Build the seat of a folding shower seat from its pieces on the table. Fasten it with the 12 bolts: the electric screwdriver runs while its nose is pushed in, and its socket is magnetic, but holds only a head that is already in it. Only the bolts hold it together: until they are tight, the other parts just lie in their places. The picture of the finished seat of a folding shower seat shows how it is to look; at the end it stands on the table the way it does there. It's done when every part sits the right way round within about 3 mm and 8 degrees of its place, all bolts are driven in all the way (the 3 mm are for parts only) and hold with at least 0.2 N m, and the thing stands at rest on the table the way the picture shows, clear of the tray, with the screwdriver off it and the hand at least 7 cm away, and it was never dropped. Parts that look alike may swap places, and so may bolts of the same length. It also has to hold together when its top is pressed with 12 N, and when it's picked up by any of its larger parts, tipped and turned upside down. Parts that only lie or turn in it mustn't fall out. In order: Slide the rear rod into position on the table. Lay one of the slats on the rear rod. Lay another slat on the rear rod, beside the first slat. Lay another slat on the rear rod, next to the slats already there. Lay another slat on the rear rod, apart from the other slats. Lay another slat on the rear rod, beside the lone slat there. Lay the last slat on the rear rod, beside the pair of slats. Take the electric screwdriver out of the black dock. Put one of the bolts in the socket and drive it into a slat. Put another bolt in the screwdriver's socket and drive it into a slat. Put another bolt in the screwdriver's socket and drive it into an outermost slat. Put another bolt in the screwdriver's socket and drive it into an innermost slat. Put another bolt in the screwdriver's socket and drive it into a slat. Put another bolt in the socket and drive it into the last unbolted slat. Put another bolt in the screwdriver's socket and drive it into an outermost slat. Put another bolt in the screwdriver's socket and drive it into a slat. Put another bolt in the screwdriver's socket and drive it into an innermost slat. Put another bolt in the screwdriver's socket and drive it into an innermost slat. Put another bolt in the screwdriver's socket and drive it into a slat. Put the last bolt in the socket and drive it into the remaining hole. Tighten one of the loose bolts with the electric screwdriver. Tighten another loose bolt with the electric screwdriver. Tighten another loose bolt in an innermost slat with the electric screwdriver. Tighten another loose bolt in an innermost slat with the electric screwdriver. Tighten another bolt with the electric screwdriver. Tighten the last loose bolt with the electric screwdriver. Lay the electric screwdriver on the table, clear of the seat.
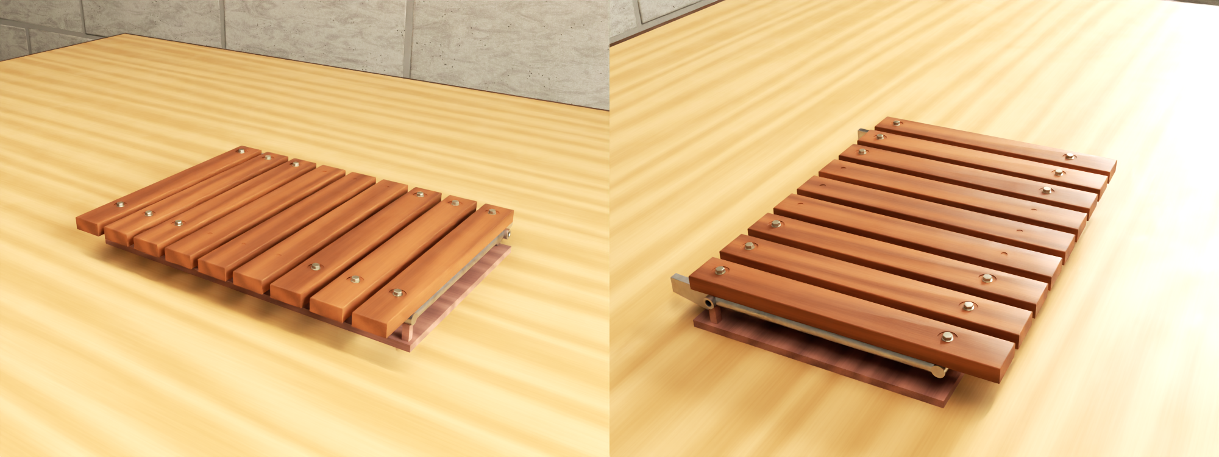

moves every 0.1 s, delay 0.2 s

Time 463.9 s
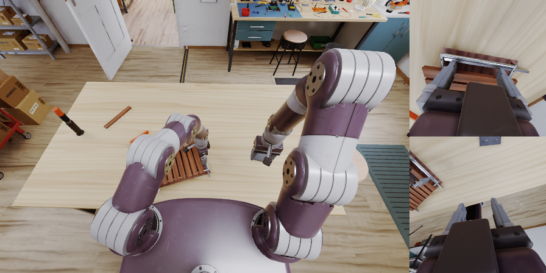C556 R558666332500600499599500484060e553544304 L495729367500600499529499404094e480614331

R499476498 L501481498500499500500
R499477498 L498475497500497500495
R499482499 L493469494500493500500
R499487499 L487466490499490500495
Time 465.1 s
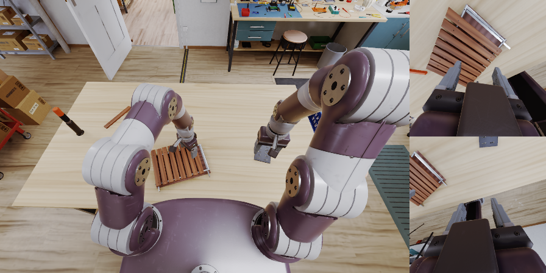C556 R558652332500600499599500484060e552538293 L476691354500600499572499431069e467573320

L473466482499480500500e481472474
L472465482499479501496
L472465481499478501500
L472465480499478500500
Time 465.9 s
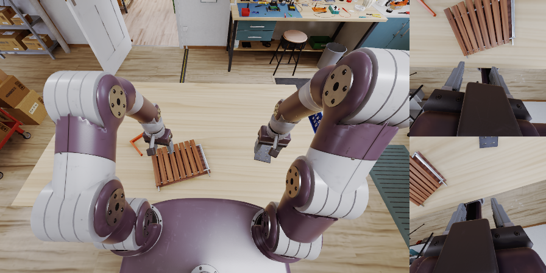C556 R558651332500600500599500484060e552537292 L454661340501600500599499485060e453550299

L486481492499488501500e496488489
R500499499 L491487494499492500500
L496493497
hold
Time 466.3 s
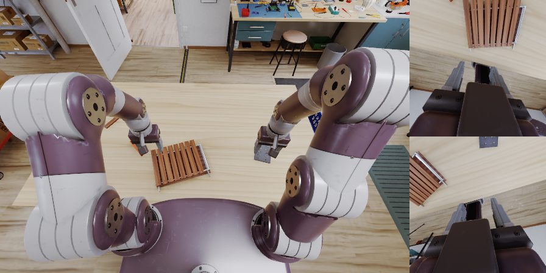C556 R558653332500600500599500484060e552538294 L446653335501600499600499509060e450544289

L500499499500500501500
hold
hold
hold
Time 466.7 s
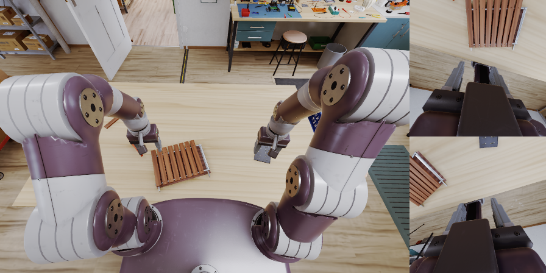C556 R558653332500600500599500484060e552538293 L446652335500600499600500509060e450544288

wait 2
B500502500
B500508500
B500516500
R497499499500500500500 B500524500
R495498499 B500531500
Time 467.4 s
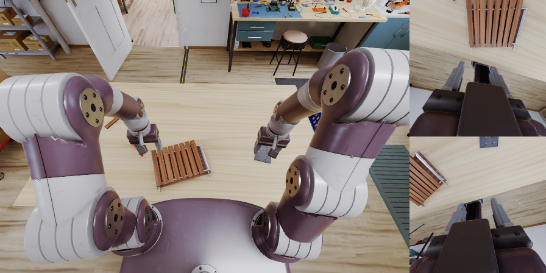C556 R558653332500600500599500484060e551538293 L446652335500600499600500509060e449544288

B500538500
B500544499
B500550499
B500555500
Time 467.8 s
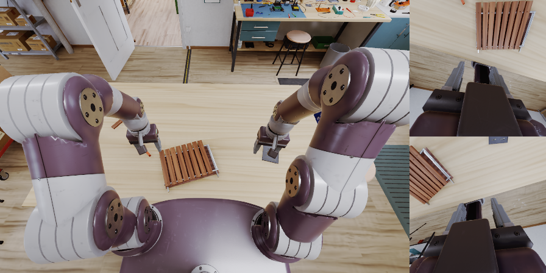C556 R558653332499600500599501484060e549538293 L446652335500600499600500509060e447544288

B500559500
B500563499
B500567499
B500568500
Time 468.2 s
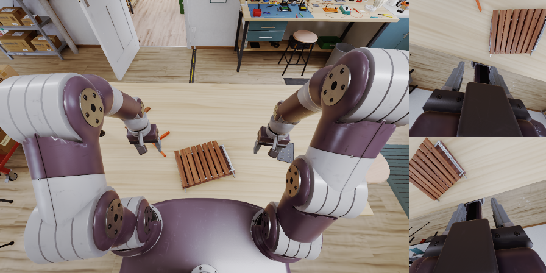C556 R558653332499600500599501484060e548538293 L446652335500600499600500509060e446544288

B500569500
B500569499
B500569499
B500567500
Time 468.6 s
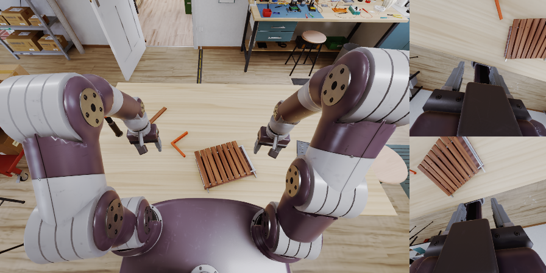C556 R558653332500600500599500484060e548538293 L446652335500600499600500509060e446544288

B500564500
B500561500
B500557499
B500552499
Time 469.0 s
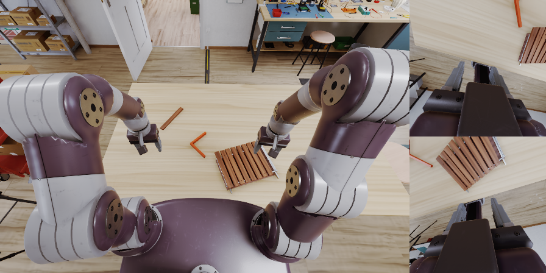C556 R558652332500600500599500484060e549538293 L446652335500600499600500509060e448544288

B500546500
B500540500
B500534500
B500526500
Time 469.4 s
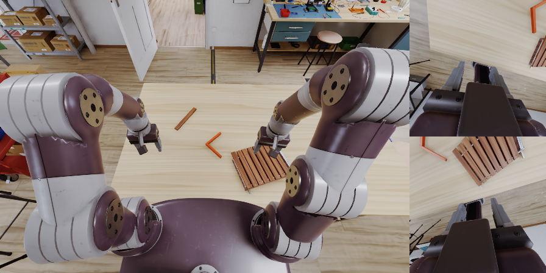C556 R559652332500600500599500484060e551538293 L447652335500600499600500509060e449544288

B500518500
B500511500
hold
hold
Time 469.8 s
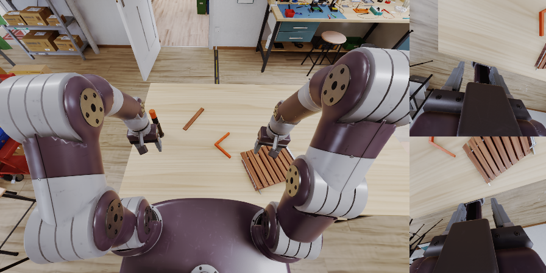C556 R559652332500600500599500484060e553538293 L447652335500600499600500509060e451544288

hold
hold
hold
hold
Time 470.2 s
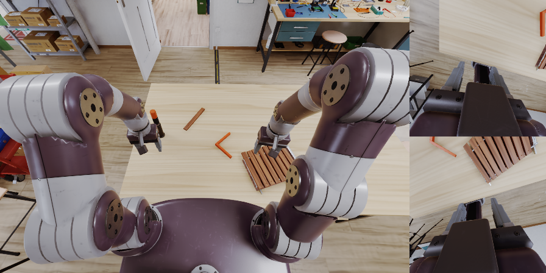C556 R558653332499600500599500484060e552538293 L446652335500600499600500509060e450544288

hold
hold
hold
hold
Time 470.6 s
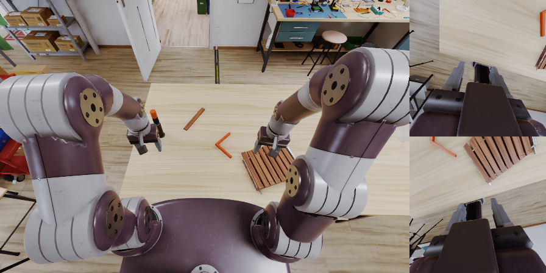C556 R558653332500600500599500484060e552538293 L446652335500600499600500509060e450544288

hold
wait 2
R500502499 L500502499
R500506499e500507500 L500506499e500507500
R500510499e500512498 L500510499e500512499
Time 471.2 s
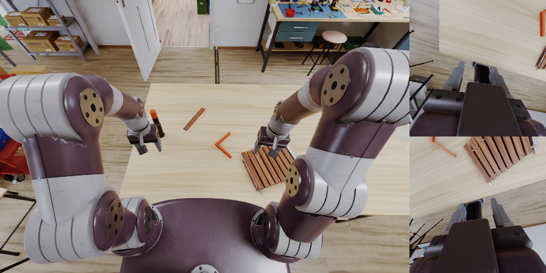C556 R558653332500600500599500484060e552538294 L446653335500600499600500509060e450544289

R500514499e500516498 L500514499e500516498
R500519499e500520499 L500519499e500520499
R500523499e500524499 L500523499e500524500
R500526499e500527499 L500526499e500527499
